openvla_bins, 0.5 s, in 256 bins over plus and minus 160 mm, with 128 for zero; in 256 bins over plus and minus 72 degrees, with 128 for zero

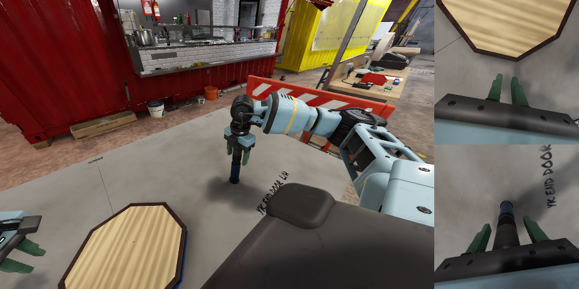R 80 50 584, 0 79 61, 66 46 -59, 70. L -427 266 332, 0 79 61, 3 61 -79, 20. Base. Head -41 38. Camera 545, 0 -79 -62

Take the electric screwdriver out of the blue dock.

128 128 128 128 128 128 30 128 128 128 128 128 128 46 128 128 128 128 128
